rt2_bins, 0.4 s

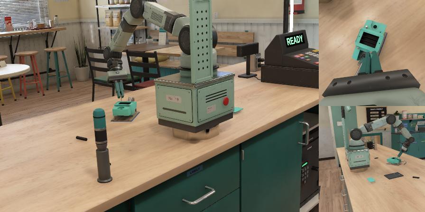R 477 -16 95, -48 26 -84, 47 88 1, 6. Camera -1038 1251 552, 68 -69 -26, -72 -69 -5

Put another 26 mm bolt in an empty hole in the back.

0 128 128 126 128 128 128 254
